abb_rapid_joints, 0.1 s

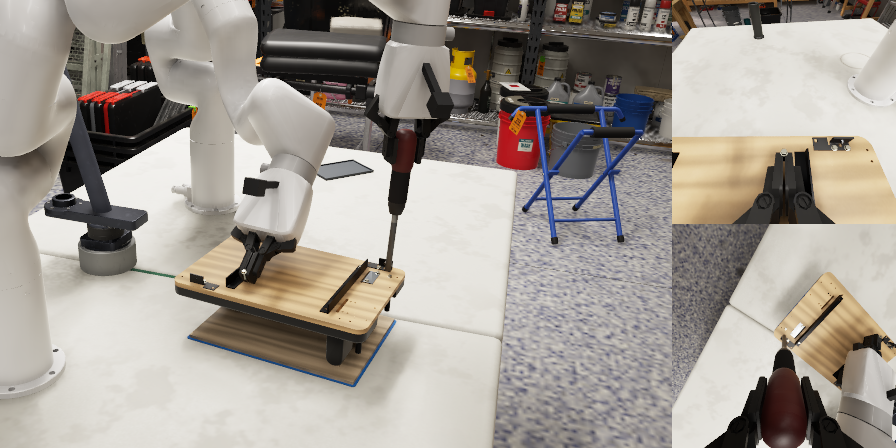R joints 15 21 25 79 -10 85 96, 526 -17 301, -3 -5 -100, -83 -56 5, 33. L joints 103 19 -54 132 101 47 -127, 333 -134 124, -10 -76 -64, -99 13 0, 2. Camera 670 -1010 610, -22 89 -40, 96 26 5
T_ROB_R: MoveAbsJ [14.8,20.9,25.5,79.2,-10.2,84.8,96.4], vmax, fine, tool0;
T_ROB_R: g_MoveTo 33.3;
T_ROB_L: MoveAbsJ [102.6,19.1,-54.5,131.7,100.7,47.1,-126.8], vmax, fine, tool0;
T_ROB_L: g_MoveTo 1.9;

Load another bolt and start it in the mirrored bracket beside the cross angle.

T_ROB_R: MoveAbsJ [14.5,20.5,25.5,79.9,-9.8,84.0,96.1], vmax, fine, tool0;
T_ROB_R: g_MoveTo 0.0;
T_ROB_L: MoveAbsJ [102.5,19.4,-54.2,131.8,101.4,47.1,-127.2], vmax, fine, tool0;
T_ROB_L: g_MoveTo 0.0;
